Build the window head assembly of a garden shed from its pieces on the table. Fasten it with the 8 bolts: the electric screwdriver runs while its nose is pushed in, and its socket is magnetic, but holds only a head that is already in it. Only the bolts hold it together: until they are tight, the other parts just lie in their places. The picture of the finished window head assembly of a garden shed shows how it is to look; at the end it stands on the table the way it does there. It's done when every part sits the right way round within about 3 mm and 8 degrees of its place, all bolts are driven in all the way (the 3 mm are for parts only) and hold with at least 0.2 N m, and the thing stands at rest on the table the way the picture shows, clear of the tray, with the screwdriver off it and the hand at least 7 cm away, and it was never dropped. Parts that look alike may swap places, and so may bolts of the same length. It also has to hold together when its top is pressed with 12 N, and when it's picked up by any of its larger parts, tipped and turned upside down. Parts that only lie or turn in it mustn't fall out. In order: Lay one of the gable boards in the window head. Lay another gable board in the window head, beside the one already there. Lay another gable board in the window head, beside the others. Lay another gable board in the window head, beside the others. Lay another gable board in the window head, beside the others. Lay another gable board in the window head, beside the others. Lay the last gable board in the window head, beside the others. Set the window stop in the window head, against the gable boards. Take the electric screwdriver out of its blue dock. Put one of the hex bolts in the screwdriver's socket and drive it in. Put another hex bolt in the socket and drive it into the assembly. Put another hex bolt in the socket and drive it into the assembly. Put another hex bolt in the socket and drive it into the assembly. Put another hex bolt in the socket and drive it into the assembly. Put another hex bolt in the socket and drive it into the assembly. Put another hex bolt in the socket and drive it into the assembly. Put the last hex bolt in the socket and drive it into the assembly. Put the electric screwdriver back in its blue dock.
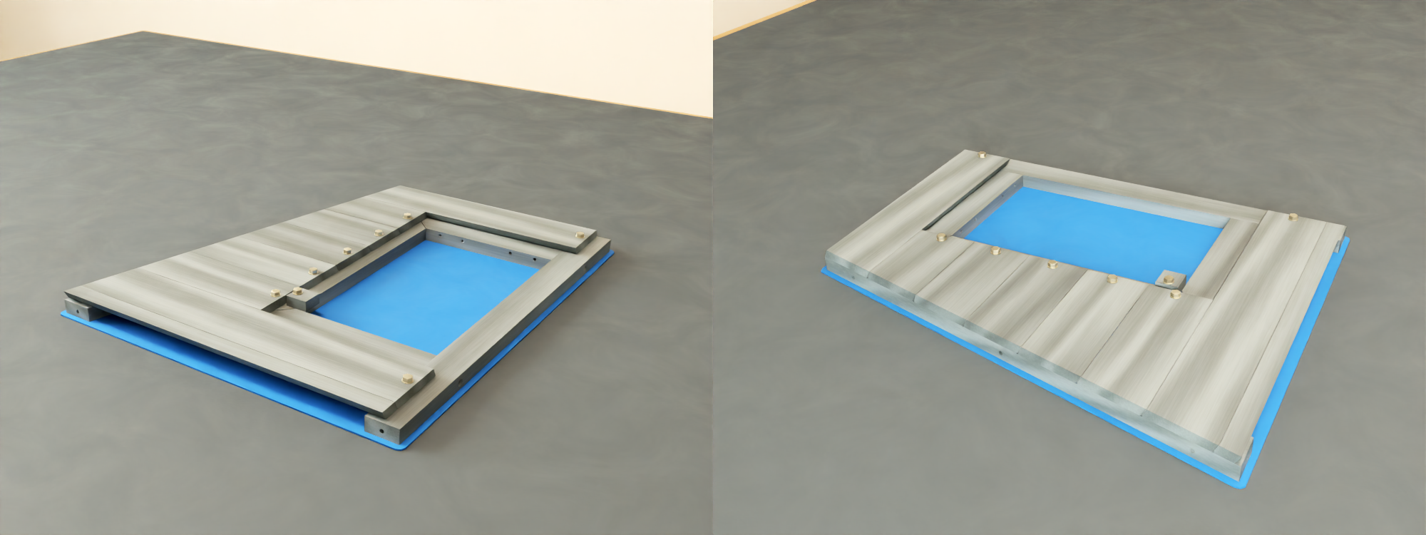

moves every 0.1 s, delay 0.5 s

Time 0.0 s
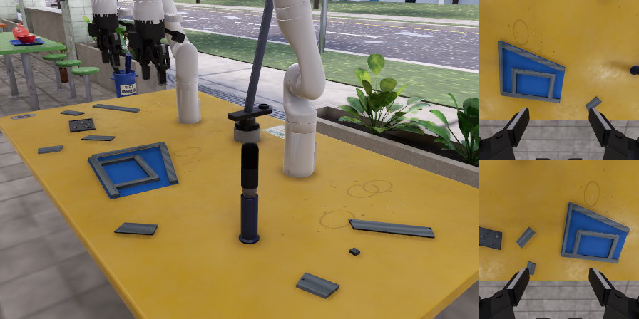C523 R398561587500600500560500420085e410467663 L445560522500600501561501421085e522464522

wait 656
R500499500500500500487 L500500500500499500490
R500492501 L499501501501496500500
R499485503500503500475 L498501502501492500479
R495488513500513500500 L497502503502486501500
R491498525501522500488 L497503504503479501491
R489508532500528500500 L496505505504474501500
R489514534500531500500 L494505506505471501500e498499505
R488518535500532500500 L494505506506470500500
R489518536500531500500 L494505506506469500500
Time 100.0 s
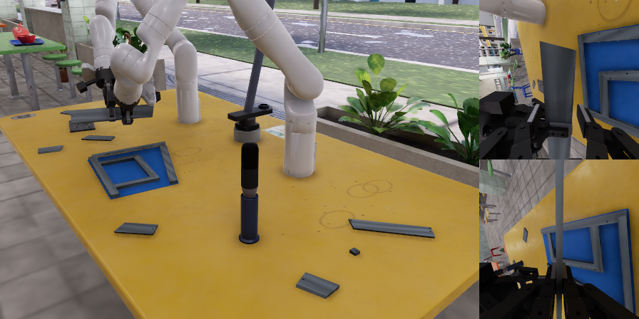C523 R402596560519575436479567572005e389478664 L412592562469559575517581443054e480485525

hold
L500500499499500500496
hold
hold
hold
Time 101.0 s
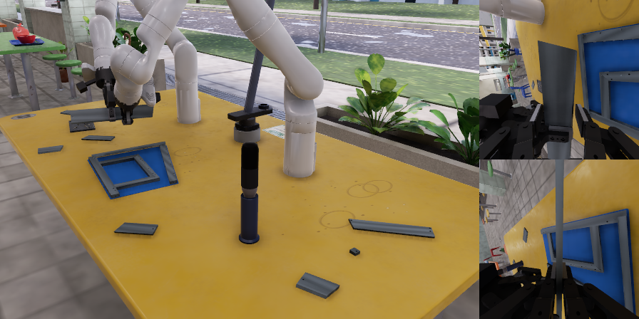C523 R402596560519575436479567572005e389478664 L411593563469559574517580443050e480485526

hold
hold
hold
hold
hold
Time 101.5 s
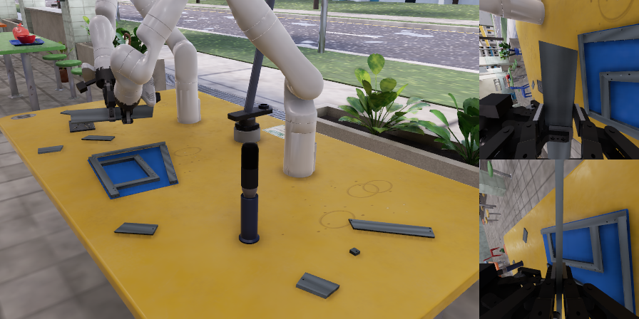C523 R402596560519575436479566572005e389478664 L411593563469560574517580443043e480484526

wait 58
R500500500500500500514
hold
hold
hold
R500500500
hold
hold
hold
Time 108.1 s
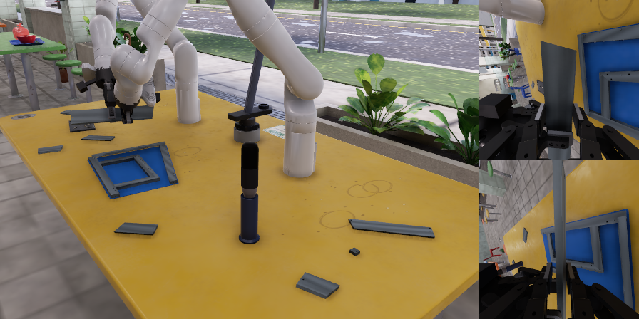C523 R402596560519575436478566572020e389477663 L411593563469559574517580443037e480485526

hold
hold
hold
hold
hold
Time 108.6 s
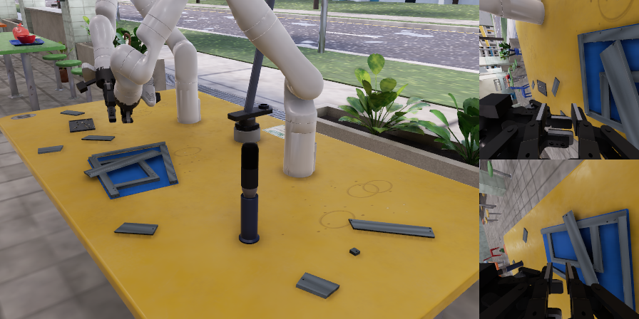C523 R402596560519575436479566572020e389477664 L411593563469559574517580443038e480485526

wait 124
R500499501 L500499499
R499496504 L502497496
R497492507500500500511 L503493492500500500506
R496486511 L505489486
R495483515500500500522 L506486483500500500511
R496483515 L506486482
R497486512500500500510 L506489487500500500505
R498490508 L504492490
R499494505 L503495493
L501498497
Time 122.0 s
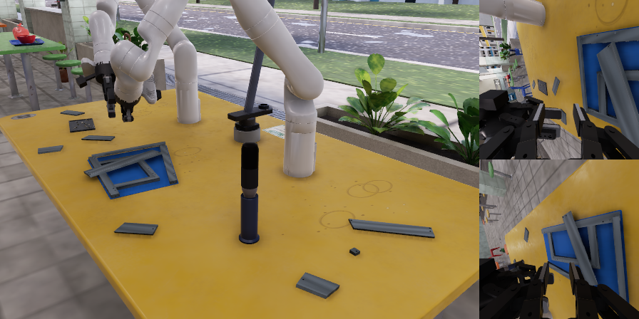C523 R401590565518575436479566572044e396473668 L413589557469560574517580443049e483482524

hold
L500500500
R500500500
hold
hold
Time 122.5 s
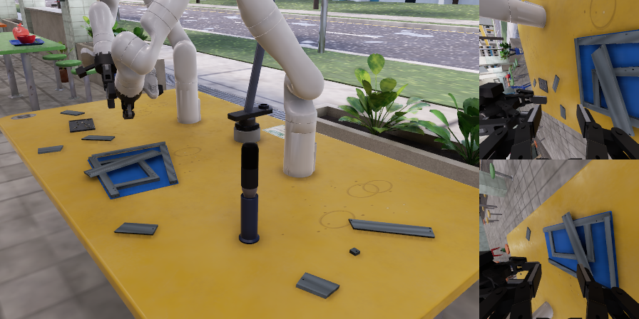C523 R400586569518575436479566572054e402469672 L416585553469560574517580443054e486480523

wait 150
R501502499501499501500 L500496500
R502505497504498502500 L500490500
R503509493507496504500 L502484496
R505514490510494506500 L506481490
R506517489512493508500 L508481485
R507517488514493508500 L510487481
R507517488515493508500 L511492479
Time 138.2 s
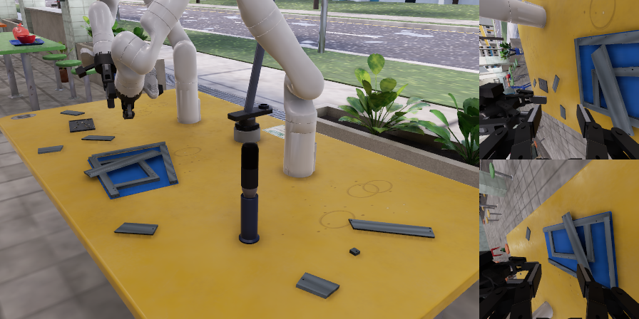C523 R400586569519576437477565572054e403469670 L416584553469559574517580443054e487480523

R507518488515492508500 L512494477
R507521487516491508500 L513494476
R509525485519489509500 L515494473
R509527484521488509500 L516494472
R509527483521487508500 L515494473
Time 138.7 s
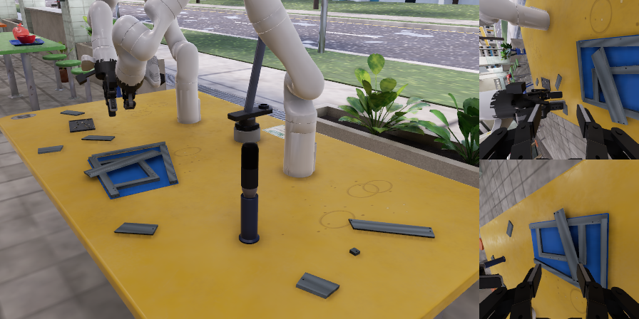C523 R403594563516588456462547580054e410469649 L419576546469560574517580442054e493476521

R508527483521488507500 L513494476
R508527487517490506500 L511495480
R506527492512493504500 L509497484
R503523496506497502500 L506498489
R502516499 L504498493
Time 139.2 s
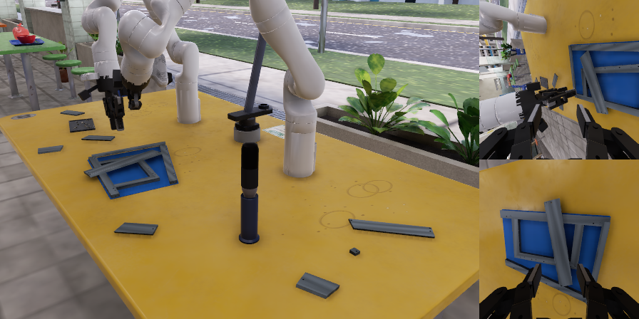C523 R407605556510598485444518581054e415476626 L426573533469560574517580443054e496476516

R500508499500500500500 L502499496
hold
hold
hold
hold
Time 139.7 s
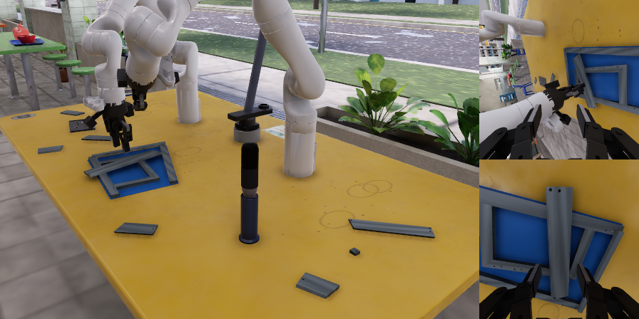C523 R410619550502599512432493573054e420492602 L432570523469560574517580443054e498476512

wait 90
R500504501
R500509502501499501500
R500516503
R500518503501499501500
R499514503
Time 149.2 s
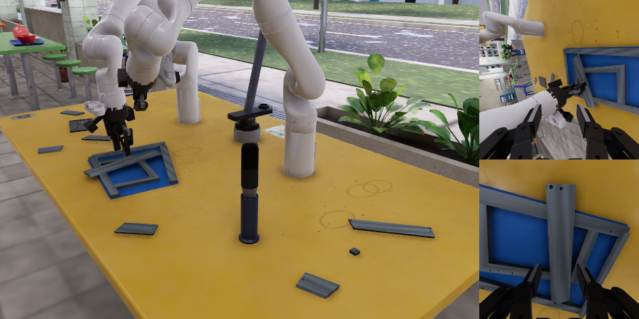C523 R410621550502599512432493573054e420493601 L432570522469560574517580443054e498476512

R500508501
R500504500500500501500
R500503500
R501502500
R500502500
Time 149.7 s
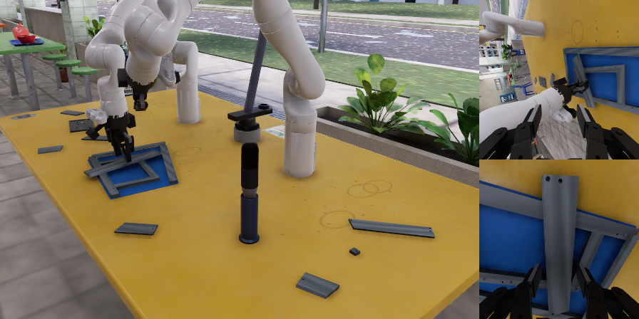C523 R410628552501599514431490572054e420496598 L432570522469560574517580443054e498476512

R500502501
R500502501
hold
hold
R500500499501500500496
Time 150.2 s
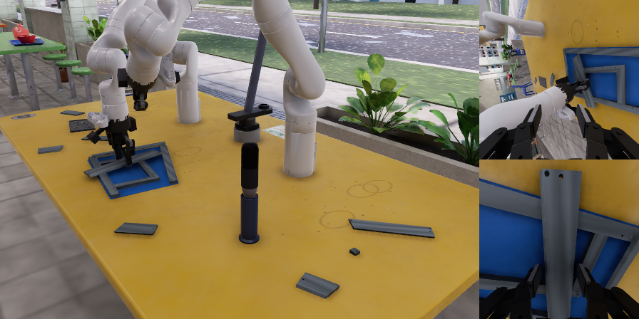C523 R410629552500599514431490572054e420497597 L432570522469560574517580443054e498476512

hold
R500500500
hold
R500500500500500500496
R500500500
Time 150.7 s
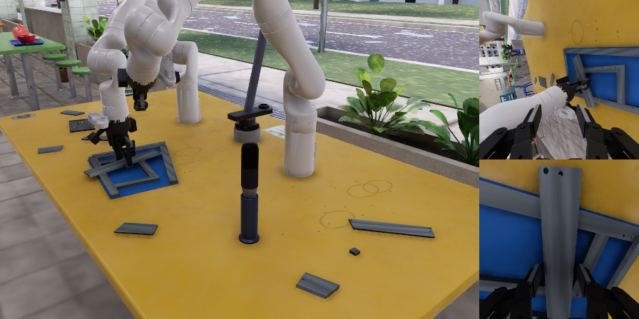C523 R410630552500599514431489572054e420497597 L432570522469560574517580443054e498476512

R500500500500500500492
hold
hold
hold
R500500500500500500493
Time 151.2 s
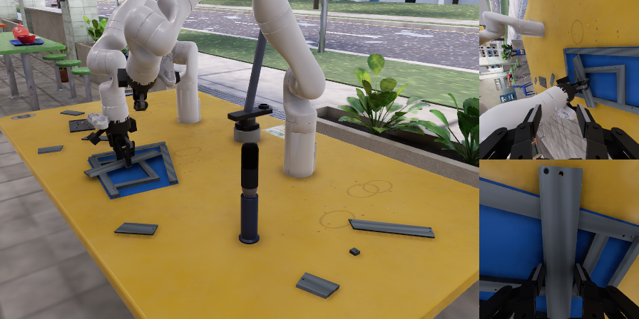C523 R410630552500599515431489572046e420498597 L432570522469560574517580443054e498476512

R500500500500500500504
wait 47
R500499500
R500497500
R500495500
R500494499
R499489499
R499483500
R500480500
R500484501
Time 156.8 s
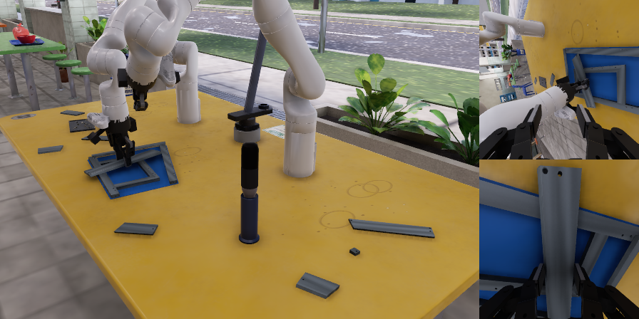C523 R410629552500599515431489572044e420497597 L432570522469560574517580443054e498476512

R500487500
R500492500
R501496500
hold
hold
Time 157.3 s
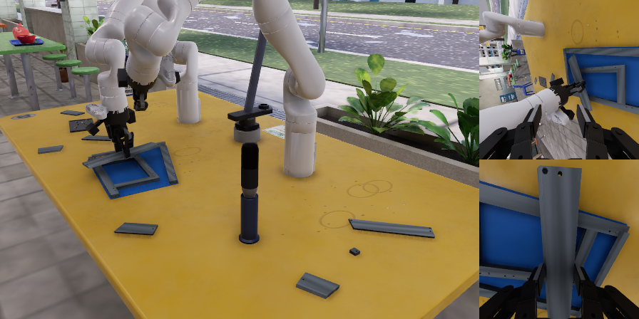C523 R410621552500599515431489572044e421493601 L432570522469560574517580443054e498476512

hold
hold
hold
hold
hold
hold
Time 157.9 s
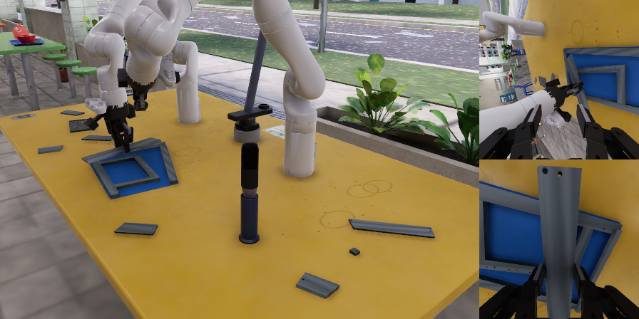C523 R410619552500599515431489572044e421492601 L432570522469560574517580443054e498476512

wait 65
R500500503
R500501508499500500500
R500501517499501500500
R500502526499502499500
R500503535499502499500
R500504543498502499500
R501504548498503499500
R502504550498503499500
R502504551498503499500
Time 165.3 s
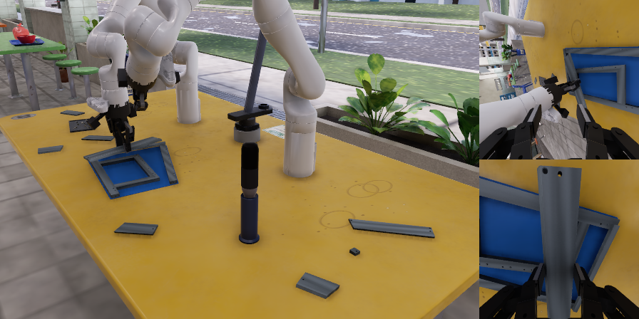C523 R410619559500599514432490573044e421489605 L432570522469560574517580443054e498476512

R501505551499503499500
R501504549499503499500
R501503547499503499500
R501506540499502499500
R500512530499501499500
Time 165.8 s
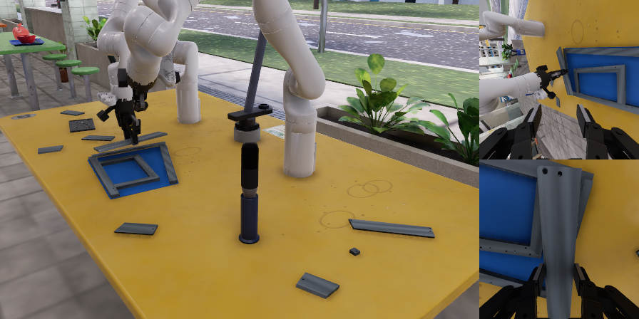C523 R411622584502599510435494576044e420478619 L432570522469559574517580443054e498476512

R500515518500501500500
R500515509
R500511502
R500506500
hold
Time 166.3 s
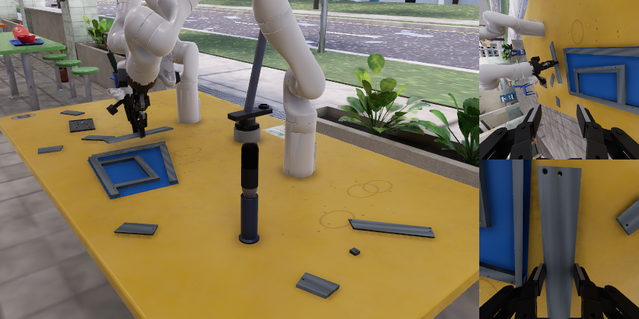C523 R411626606505600507439497579044e417474629 L432570522469559574517580443054e498476512

R500501500
hold
R500501501
R500501500
R500502500
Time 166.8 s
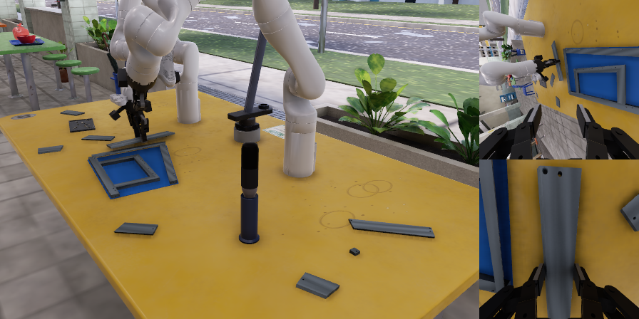C523 R411631608504600508439496579044e415476625 L432570522469560574517580443054e498476512

hold
R500501500
R499501500
hold
hold
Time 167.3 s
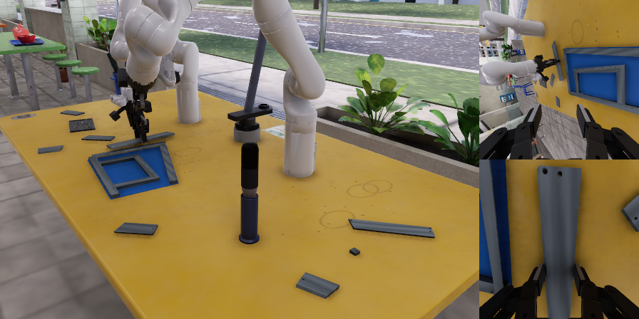C523 R412632608504600508439496579044e415477625 L432570522469560574517580443054e498476512

R500501499
hold
hold
hold
R500501500
hold
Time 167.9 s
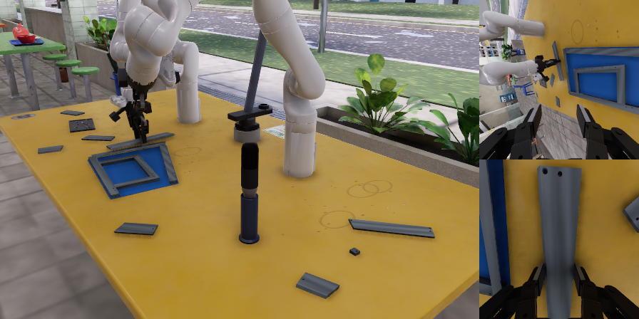C523 R411632608504600508439496579044e414477624 L432570522469560574517580443054e498476512

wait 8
R500501500500500500514
hold
R500501500500500500503
hold
hold
hold
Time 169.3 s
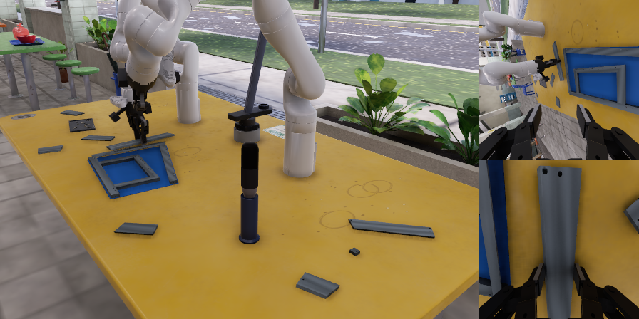C523 R411632608504600508439497579044e414477624 L432570522469560574517580443054e498476512

R500501501501500500508
hold
R501500500500500500500
hold
R500499500
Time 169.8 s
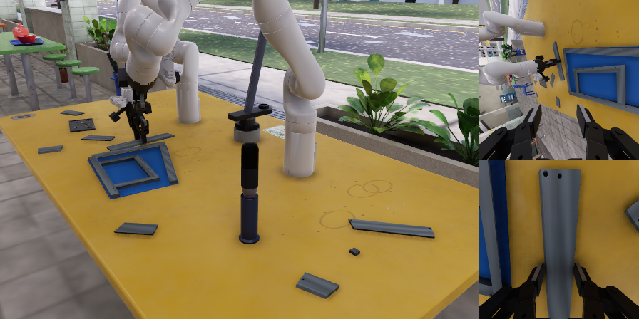C523 R411633608504600507439497579047e414478624 L432570522469560574517580443054e498476512

R499494500
R501488501
R508487504499500502500
R515490508498501504493
R516495508497501505500
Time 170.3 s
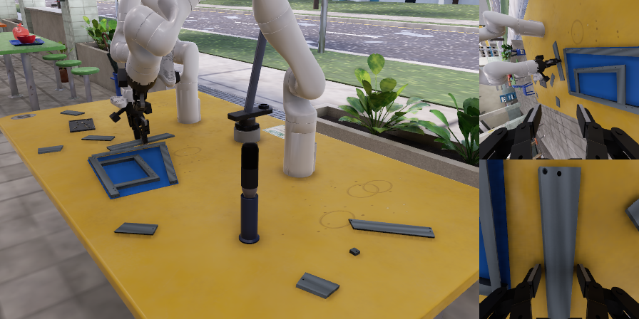C523 R411633608504600508439497579055e414478624 L432570522469560574517580443054e498476512

R513498507498500504500
R509500506499500502500
R506500503499500502500
R504500502
hold
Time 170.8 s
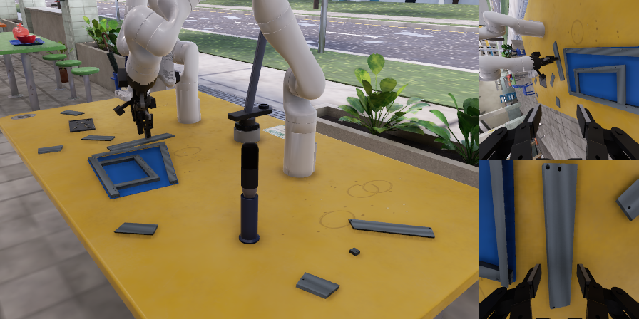C523 R416627610500600505440496580051e423472629 L432570522469560574517580443054e498476512

hold
hold
hold
hold
hold
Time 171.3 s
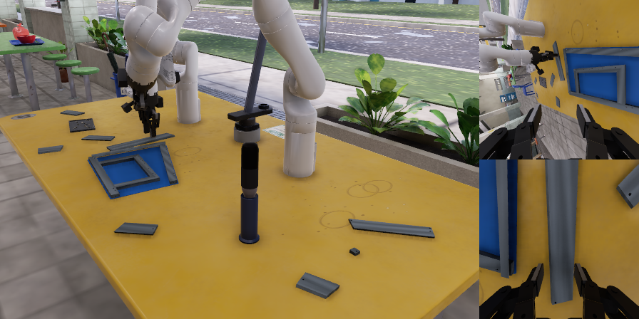C523 R419627612497600504440495580048e428471628 L432570522469560574517580443054e498476512

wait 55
R500501500
R500504500
R500508500500499500500
R500508500
R500505500
R500503500
R500503500
hold
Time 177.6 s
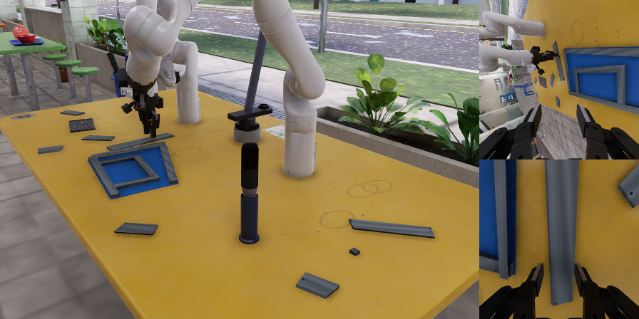C523 R419629612497600504440495580048e427473626 L432570522469560574517580443054e498476512

R501502500
R500502500
R500503501
R499502501
R499502501
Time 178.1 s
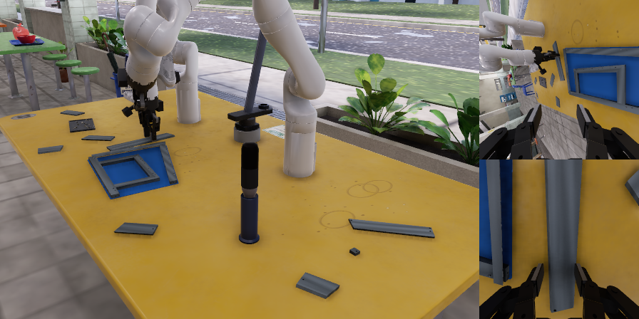C523 R419631612497600504439495579048e426474624 L432570522469560574517580443054e498476512

R499503501
R499503501
hold
hold
hold
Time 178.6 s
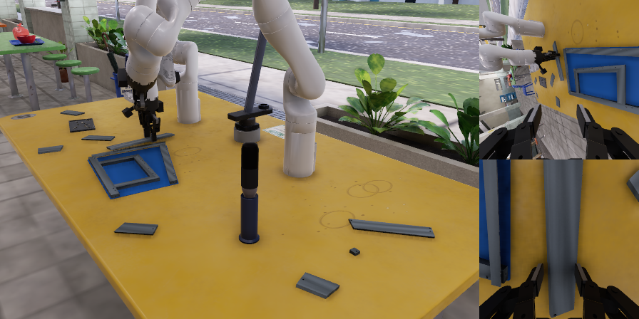C523 R419632613497600504439495579048e426475623 L432570522469560574517580443054e498476512

hold
hold
hold
hold
hold
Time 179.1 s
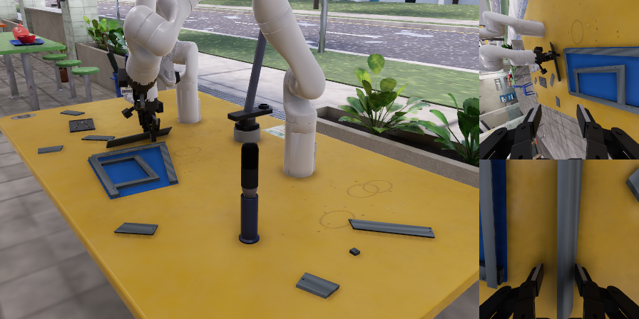C523 R419633613497600504440495579048e426475622 L432570522469560574517580443054e498476512

hold
hold
hold
hold
hold
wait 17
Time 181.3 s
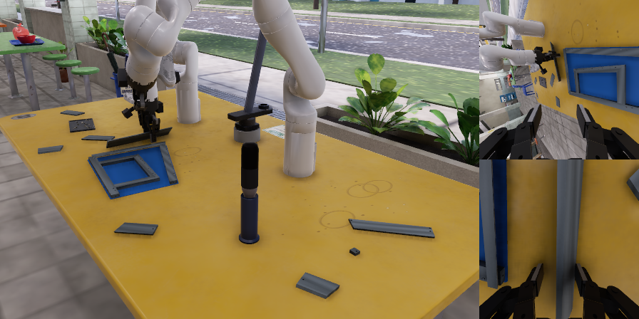C523 R419633613497600504439495579048e426475622 L432570522469560574517580443054e498476512

hold
hold
hold
R500501500500500500489
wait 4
R500502501
R500502501500500500500
R499502502498500499500
R499502502497499498500
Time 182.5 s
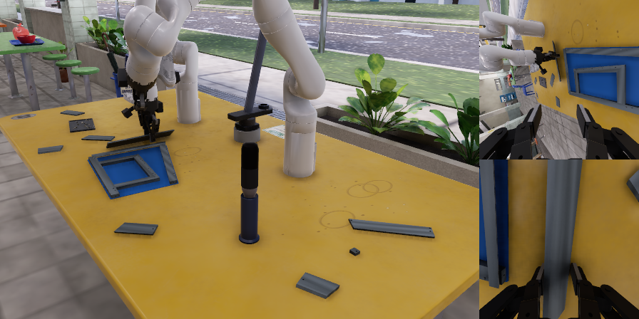C523 R419632613497600503439496579037e425475623 L432570522469560574517580443054e498476512

R499502502498500498500
R500501501499500499462
R500501501
hold
hold
hold
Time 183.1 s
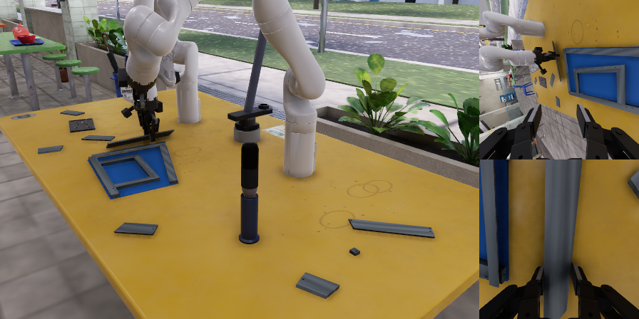C523 R419633613499600500439499579037e422475624 L432570522469560574517580443054e498476512

hold
hold
hold
hold
hold
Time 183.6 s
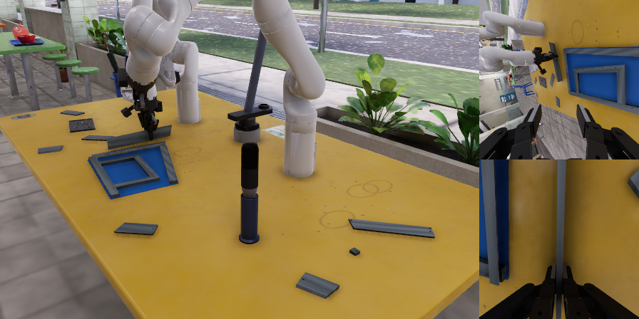C523 R418632613499600500439500579005e421474625 L432570522469560574517580443054e498476512

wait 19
R500499500 L500501501
R500493500 L498504504501500499500
R500482499 L496508509
R501470497499500500500 L494513514501499498500
R502462493498501499500 L491517518501498497500
R503457487496502497500 L489522522502498496500
R503454481495502496500 L488523524502498496500
R503453479494502496500 L489521522502497497500
R503454478494501495500 L491517519501498498500
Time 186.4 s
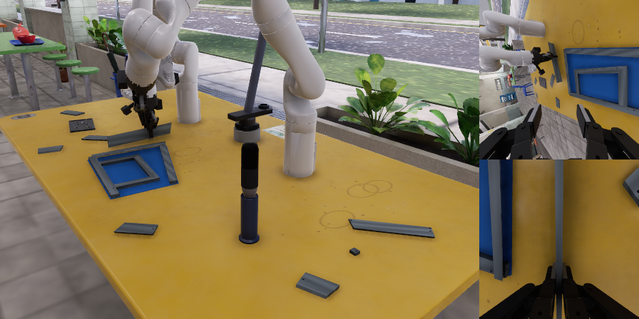C523 R419627613499600499439500579005e424469635 L431572525470559575518581443054e496477512

R504455477494501495500 L493514514501498498500
R505455477493502495500 L495509511
R505454477493502495500 L497506506500499499500
R504454475493502495500 L498504504
R505456472492502494500
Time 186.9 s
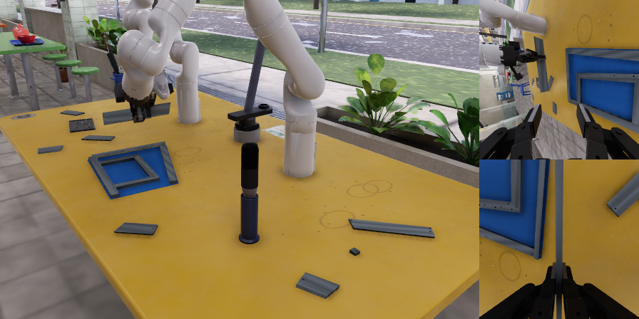C523 R420603605503599490442510581005e434461659 L425583536470558576525581447054e488481514

R506465467490503493500
R507478459488503492500
R508496455487503491500
R508514455487503490500
R507527459487504491500
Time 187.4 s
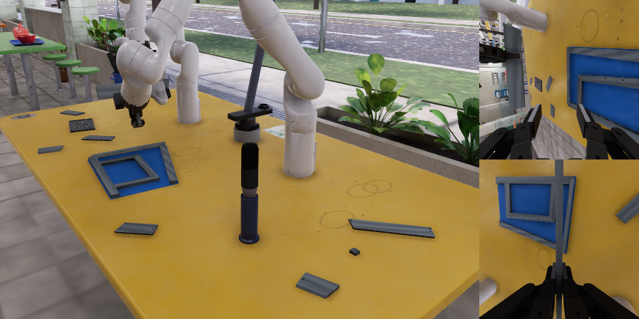C523 R423579592510597477445525580005e443459671 L423588540471559576528581448054e486483515

R506533466489504493500e460509473
R504534471490503494500
R504532475491502494500e447517478
R504529479493503495500e443521483
R503523483494502496500
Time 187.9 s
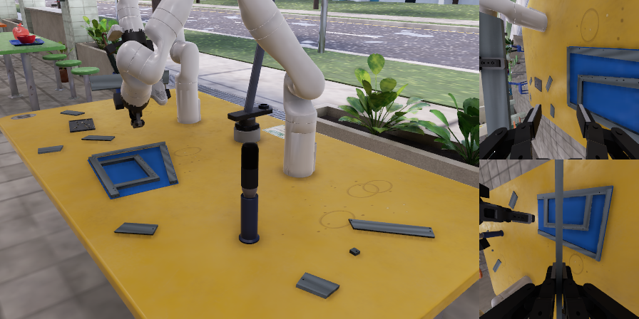C523 R426575570523588457455548575005e433461661 L423588540471559576528581448054e486482515

R502517487495501497500
R500511492497501498500
R501507496
hold
hold
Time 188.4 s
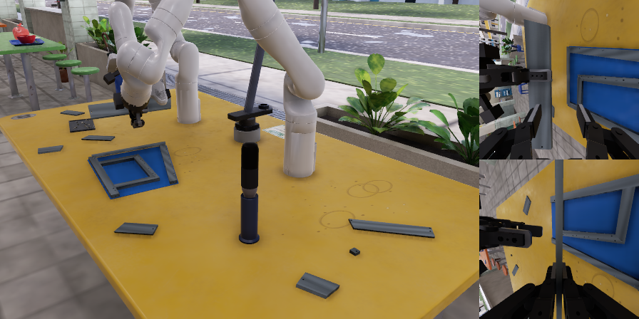C523 R429591556529578444464563569005e407470651 L423587540470559575528581448054e486482515

R500500500
hold
hold
hold
hold
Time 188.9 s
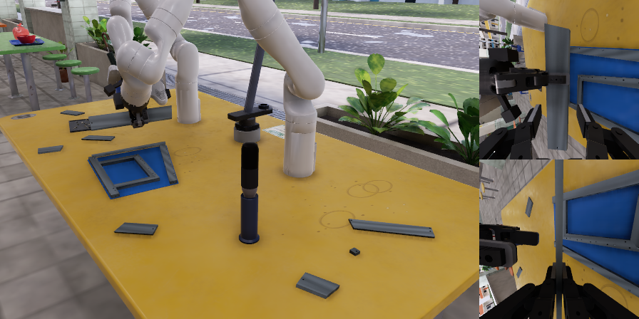C523 R429596553530575441466566567005e398475649 L423587540471559575528581448054e486482515

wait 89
L499502503
L498505508
L496508513501500499500
L494510515
L496509513
L498505508
L498503503
L499502503
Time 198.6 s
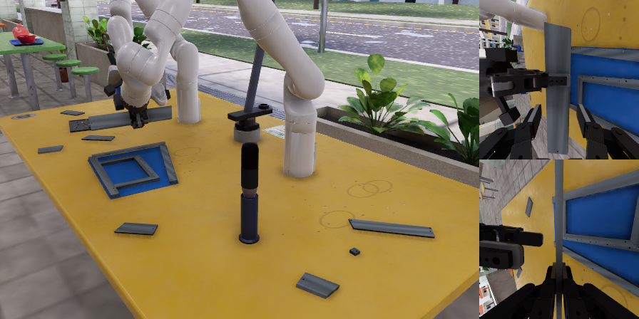C523 R429596553530575441466566567005e398475649 L422589543471558576528581449054e485483516

L499501503
L500500502
L500501502
L499501501
L499501501
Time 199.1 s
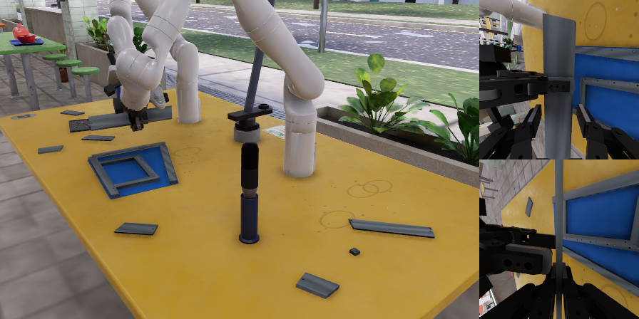C523 R429596553530575441466566567005e398475649 L421592547471558576528581449054e483485517

hold
L500501500500500500496
L500500500
L500500500
L500500500500500500496
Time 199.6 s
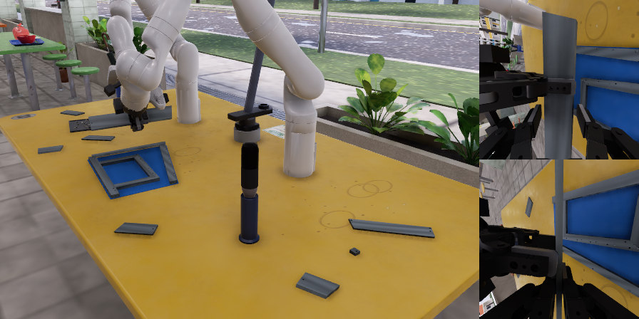C523 R429596553530575441466566567005e398475649 L420593548471558576528581449054e483485517

hold
L500500500500500500494
hold
hold
R500500500499501500500
